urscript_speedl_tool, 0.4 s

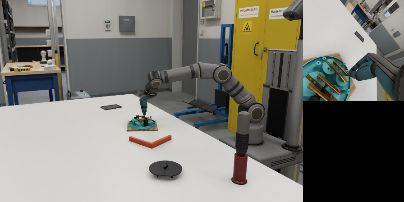R -40 391 1366, 1 100 -1, -43 1 90, 0, tips 12 38 104, 14 43 105, 5 38 54. Base. Camera 448, 0 23 97, 100 1 0

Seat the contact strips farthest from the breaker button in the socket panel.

speedl(in_tool([0.000, 0.000, 0.010, 0.00, 0.00, 0.00]), a=5)
rq_move(255)
set_thumb([0.000, 0.000, 0.000])
set_index([0.000, 0.000, 0.000])
set_middle([0.000, 0.000, 0.000])
set_base([0.000, 0.000, 0.000])
